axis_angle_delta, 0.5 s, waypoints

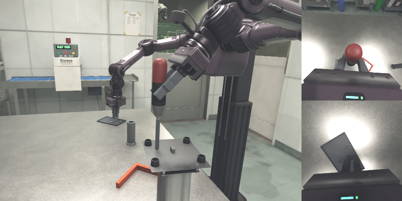R 565 -216 30, 5 -11 -99, -91 -41 0, 9. L 542 544 346, 67 -8 -74, -11 -99 0, 33. Base. Camera 687 989 447, -27 -93 -25, -96 27 3

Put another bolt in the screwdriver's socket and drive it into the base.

right position: 0.1 0.1 0.0; rotation: -0.59 0.80 0.01 0.1; gripper: 1.0
left position: 0.1 0.0 -0.5; rotation: 0.27 0.96 -0.03 0.4; gripper: 0.0
base: 0.0 0.0 0.0
